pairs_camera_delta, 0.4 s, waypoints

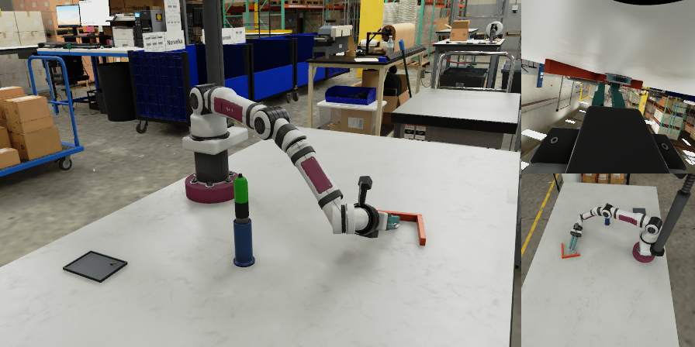R 323 112 1034, 64 8 76, -76 -10 64, 12. Camera 504, -3 -94 -35

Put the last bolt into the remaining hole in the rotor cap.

position x=-4 y=-6 z=-7 grip=-1
